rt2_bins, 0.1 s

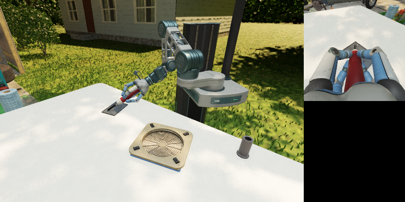R -28 -500 79, 17 -86 -49, -76 20 -62, 27, tips 0 -21 157, 24 0 156, 0 26 156, -23 0 157. Base. Camera 879 -498 523, -87 15 -47, 17 98 0

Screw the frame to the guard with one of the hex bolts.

0 128 128 128 128 128 128 235 128 128 128 128 128 128 128 128 128 128 128 128 128 128 128
